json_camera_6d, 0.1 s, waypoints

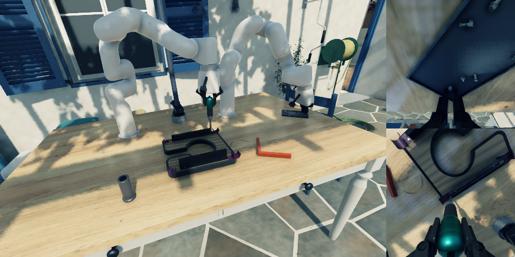R 82 -137 863, 8 88 46, -94 -10 34, 36. L 715 -123 1106, 34 80 50, -30 -42 86, 8. Camera 487, -8 -89 -46
{"right": {"position": [0.082, -0.137, 0.863], "rotation": [-0.346, 0.458, -0.819, -0.935, -0.098, 0.340], "gripper": 0.036}, "left": {"position": [0.715, -0.123, 1.106], "rotation": [-0.892, 0.441, -0.096, -0.297, -0.415, 0.860], "gripper": 0.008}}

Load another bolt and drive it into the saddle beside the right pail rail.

{"right": {"position": [0.081, -0.139, 0.864], "rotation": [-0.334, 0.455, -0.826, -0.939, -0.089, 0.331], "gripper": 0.000}, "left": {"position": [0.715, -0.123, 1.105], "rotation": [-0.893, 0.440, -0.093, -0.294, -0.416, 0.861], "gripper": 0.009}}
